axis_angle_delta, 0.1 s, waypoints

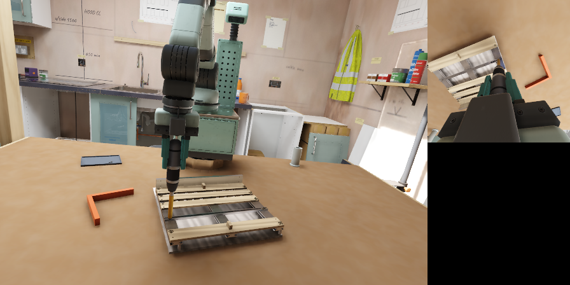R 511 -86 945, 0 0 -100, 13 -99 0, 31. Camera 1062 -43 1160, -96 8 -27, 5 99 11

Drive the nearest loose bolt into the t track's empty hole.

position: 0.0 0.0 -0.3; rotation: 0.33 -0.94 -0.02 0.1; gripper: 0.0
